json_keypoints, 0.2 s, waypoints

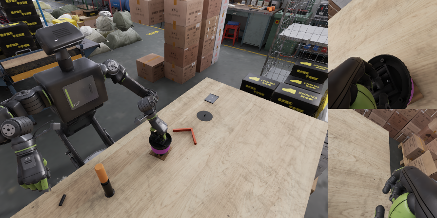R 422 -329 277, 0 0 -100, 94 -34 0, 14, tips 17 27 106, 18 67 108, 7 44 74, -10 40 66, -21 39 60. L 463 181 105, -16 -4 -99, -95 -26 16, 3, tips 17 -33 107, 18 -58 108, 7 -45 63, -10 -43 56, -22 -42 51. Base. Camera 945 -295 884, -52 57 -64, 75 67 -1
{"right": {"points": [422.4, -329.1, 397.4, 406.3, -323.3, 277.5, 437.8, -334.7, 277.4], "thumb": [17.5, 26.8, 106.3], "index": [17.5, 67.0, 108.0], "middle": [6.6, 43.7, 74.5], "ring": [-10.1, 40.0, 65.7], "little": [-21.1, 39.2, 59.7]}, "left": {"points": [481.3, 185.4, 223.6, 451.6, 177.8, 107.0, 473.5, 183.7, 103.3], "thumb": [17.0, -33.1, 106.9], "index": [18.4, -57.6, 107.5], "middle": [6.6, -44.7, 62.7], "ring": [-10.1, -43.2, 55.9], "little": [-21.8, -41.8, 51.1]}, "base": [0.0, 0.0, 0.000]}

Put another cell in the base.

{"right": {"points": [422.6, -329.2, 397.3, 406.3, -323.4, 277.4, 438.0, -334.9, 277.2], "thumb": [17.4, 27.4, 106.3], "middle": [6.6, 43.7, 73.7], "ring": [-10.1, 40.0, 65.8], "little": [-21.6, 39.1, 59.1]}, "left": {"points": [481.4, 184.9, 223.5, 451.3, 177.6, 106.9, 473.4, 183.6, 103.2], "thumb": [17.0, -32.1, 106.9], "index": [18.4, -58.6, 107.5], "middle": [6.6, -44.7, 62.6], "ring": [-10.2, -43.4, 55.7], "little": [-21.4, -41.8, 51.2]}}
